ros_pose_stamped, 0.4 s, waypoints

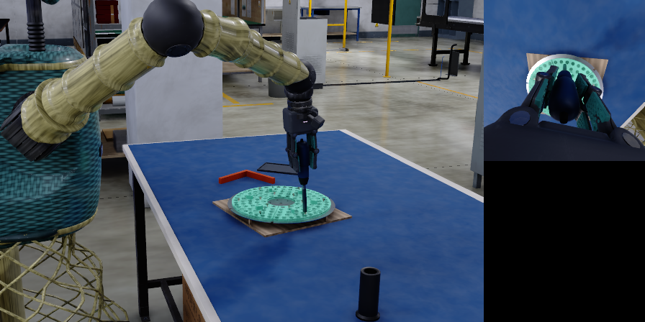R 739 -186 184, 9 7 -99, -98 -15 -10, 34. Base. Camera 370 -1765 646, 12 95 -27, 99 -13 0
pose: {position: {x: 0.7391, y: -0.1856, z: 0.1843}, orientation: {x: -0.758, y: 0.649, z: -0.011, w: 0.059}}
gripper: {position: 0.0340}
base: {forward: 0.0000, left: 0.0000, turn_left: 0.000}

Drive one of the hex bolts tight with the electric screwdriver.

pose: {position: {x: 0.7463, y: -0.1807, z: 0.1837}, orientation: {x: -0.759, y: 0.650, z: 0.000, w: 0.030}}
gripper: {position: 0.0240}
